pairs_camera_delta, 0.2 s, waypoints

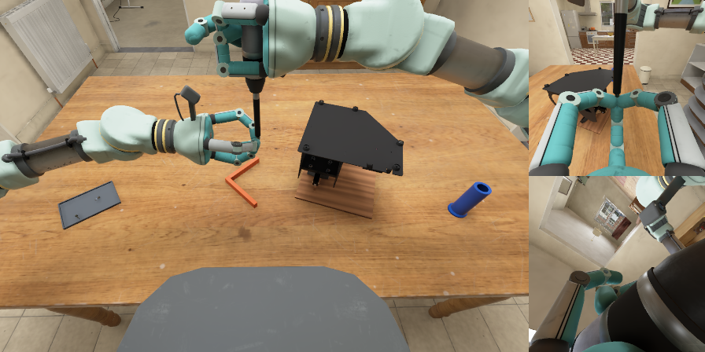R -91 -168 300, -100 2 0, 2 86 -51, 2, tips 0 0 136, -5 -3 83, 13 -16 80. L -8 -62 456, 99 5 9, 7 35 -93, 0, tips 0 9 131, 7 -4 131, -6 -3 131. Base. Camera 602, 0 -63 -77

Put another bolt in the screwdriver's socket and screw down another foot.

R: position x=+0 y=+0 z=+2 rotation rx=+0.1 ry=+0.3 rz=-0.2 grip=+2 thumb thumb_x=+0 thumb_y=+0 thumb_z=+0 index index_x=+14 index_y=+21 index_z=-61 middle middle_x=-34 middle_y=+18 middle_z=-59 | L: thumb thumb_x=+0 thumb_y=-1 thumb_z=-1 index index_x=-3 index_y=+1 index_z=-2 middle middle_x=+2 middle_y=+1 middle_z=-1 | base forward=+0 left=+0 turn_left=+0.0
